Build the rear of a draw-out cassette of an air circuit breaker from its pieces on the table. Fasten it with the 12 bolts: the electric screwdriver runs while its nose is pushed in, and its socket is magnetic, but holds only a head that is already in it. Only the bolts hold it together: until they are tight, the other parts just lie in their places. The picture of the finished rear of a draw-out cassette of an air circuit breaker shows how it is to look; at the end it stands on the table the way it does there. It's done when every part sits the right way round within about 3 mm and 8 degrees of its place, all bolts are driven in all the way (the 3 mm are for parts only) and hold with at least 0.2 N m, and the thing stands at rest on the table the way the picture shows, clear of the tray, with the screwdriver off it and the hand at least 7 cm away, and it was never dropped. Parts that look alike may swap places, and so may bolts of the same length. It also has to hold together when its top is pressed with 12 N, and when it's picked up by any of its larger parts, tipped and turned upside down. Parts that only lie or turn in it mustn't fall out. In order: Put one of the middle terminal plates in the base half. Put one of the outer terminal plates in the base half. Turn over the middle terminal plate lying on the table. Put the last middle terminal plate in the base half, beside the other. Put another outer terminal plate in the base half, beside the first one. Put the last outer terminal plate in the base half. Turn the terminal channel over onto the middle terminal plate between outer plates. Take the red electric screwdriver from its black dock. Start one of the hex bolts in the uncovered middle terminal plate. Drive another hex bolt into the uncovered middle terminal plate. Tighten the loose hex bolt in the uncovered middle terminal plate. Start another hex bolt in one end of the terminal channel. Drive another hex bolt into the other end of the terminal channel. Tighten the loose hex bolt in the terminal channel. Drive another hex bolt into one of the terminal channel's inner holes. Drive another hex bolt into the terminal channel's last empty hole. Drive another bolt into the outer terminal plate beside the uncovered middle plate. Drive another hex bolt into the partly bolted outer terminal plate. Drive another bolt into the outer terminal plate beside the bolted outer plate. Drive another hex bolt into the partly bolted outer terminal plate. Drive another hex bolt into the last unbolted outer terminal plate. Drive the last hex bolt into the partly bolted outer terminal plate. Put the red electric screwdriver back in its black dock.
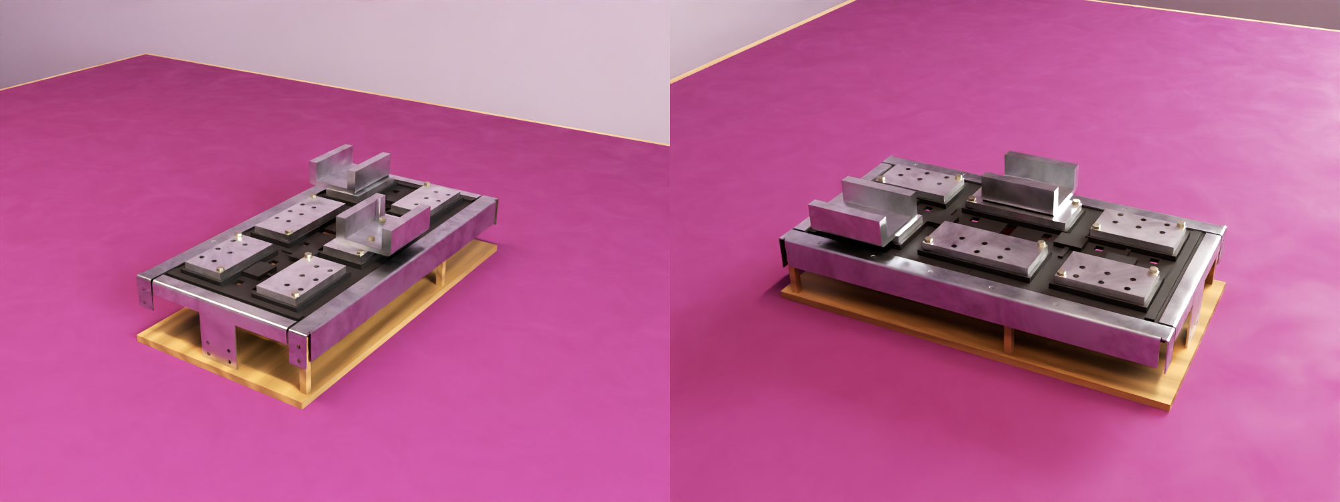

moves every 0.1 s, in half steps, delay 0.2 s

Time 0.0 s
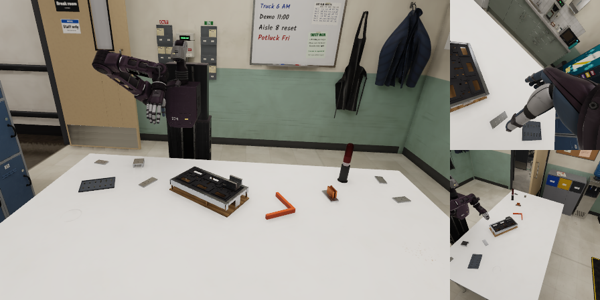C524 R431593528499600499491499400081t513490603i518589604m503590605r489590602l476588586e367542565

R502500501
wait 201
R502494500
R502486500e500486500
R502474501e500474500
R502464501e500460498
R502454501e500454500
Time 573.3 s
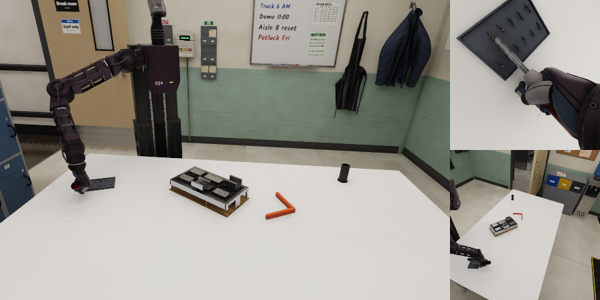C524 R346668491449579465580558516000t531553586i516528562m505528563r493522560l483523560e327570537

hold
Rt497510495
Rl498511476
hold
Rr499512481
hold
hold
hold
Rt497511493
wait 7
Rt497511492
hold
hold
hold
Rl499512476
hold
R500500502498500499500
R499504504498502499500r498512482
R497508505496502499500t497510494
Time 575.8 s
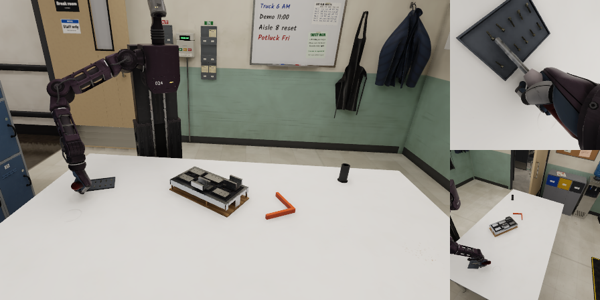C524 R346668491449579465580558516000t531553586i516528562m505528563r493522560l482523560e327570537

R497508507498502499500
R499504506
R499500506
R499500506
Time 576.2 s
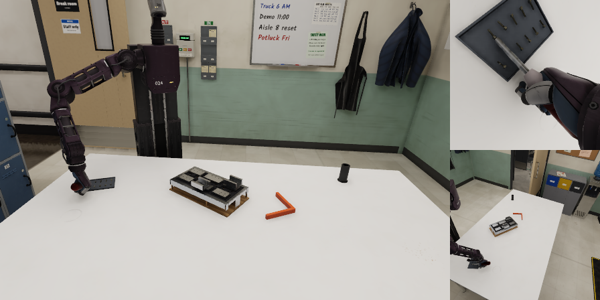C524 R345670491450578464580558514000t531553586i516528562m505528563r493522560l482523560e327571538

R500500508t498510494
R502500508500498500500
R508498508498494500500
R511498510498492500500
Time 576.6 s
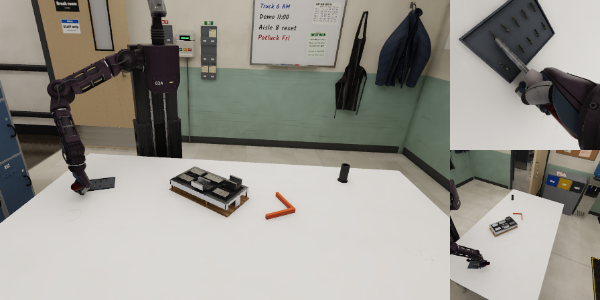C524 R345670492450579464580558515000t531553587i516528562m505528563r493522560l482523560e327571538

hold
R505500503
Rl498511476
hold
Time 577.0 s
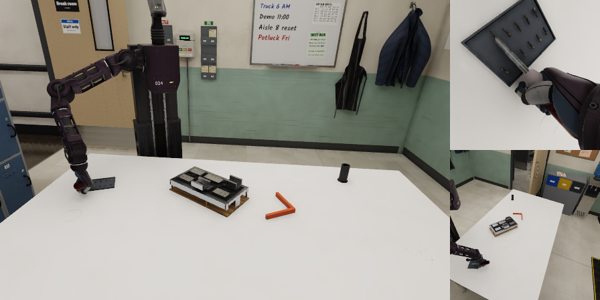C524 R346670494451578462579558518000t531553587i516528562m505528563r493522560l482523560e327570538

hold
R502498501498500499500
hold
Rr499512482
hold
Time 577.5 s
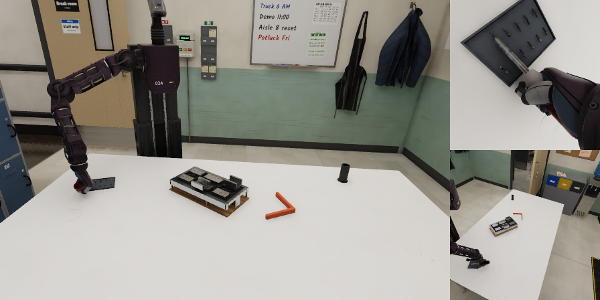C524 R346670494451579462580558518000t531553587i516528562m505528563r493522560l482523560e327571538

hold
Rm501507478
hold
Rt497510494
hold
Rl499512476
hold
Rm500507478
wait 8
Rr498512482
hold
R500498502
R501496504l498511476
R501496506
R504498507498498500500
hold
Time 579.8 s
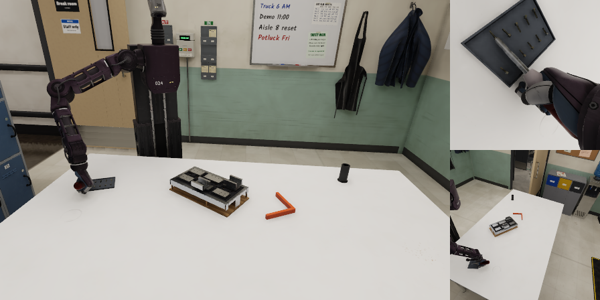C524 R346670494451579462580558518000t531553587i516528562m505528563r493522560l482523560e327570538

R505498503500498500500
R502498501
Rt498510493
Rr499512482
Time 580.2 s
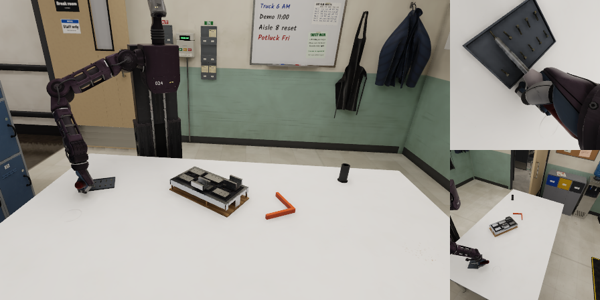C524 R347670495451578461579558518000t531553587i516528562m505528563r493522560l482523560e326570539

hold
hold
hold
Rl499512476
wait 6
Ri502511483
Rt497510495
hold
Rt497510494
hold
Rr498512482
hold
hold
hold
hold
Rl498511476
hold
hold
hold
R499496502498504500500i501511483
R491496506494512501500
R489496507493514504500
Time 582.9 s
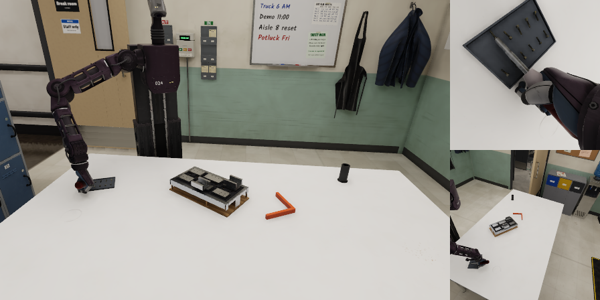C524 R347670495451578461579558518000t531553587i516528562m505528563r493522560l482523560e326570539

R493494506493510506500r499512482
R499500502497504505500
R500504498503502503500
R500504498503502505500
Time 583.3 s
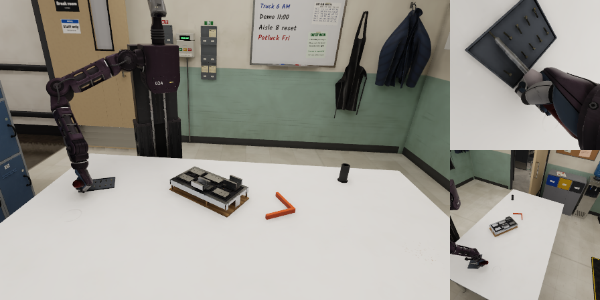C524 R345669495446576463579561510000t531553587i516528562m505528563r493522560l482523560e325569539

R500500498501504512500
R498494500497506513500l499512476
R499492502492504510500
R499492504489504507500
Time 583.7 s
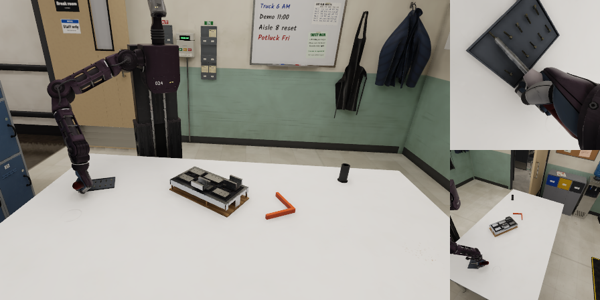C524 R344670495441573466575565510000t531553587i516528562m505528563r493522560l482523560e327571539

R499496506491502506500
R501500504495502505500
R502506500501502504500
R500504498503502505500
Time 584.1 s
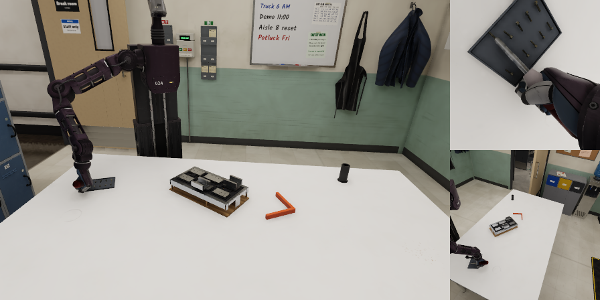C524 R343669496437569464572569505000t531553587i516528562m505528563r493522560l482523560e326571539

R500498498498504511500
R498494500495506514500
R499496502495506512500
R499498504496504507500
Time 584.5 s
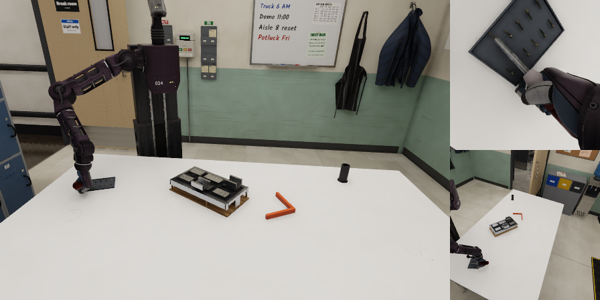C524 R343669495432566467568573505000t531553587i516528562m505528563r493522560l482523560e328573539

R499496506493502506500
R501500504495502505500
R500504500501502504500
R500504498504502507500
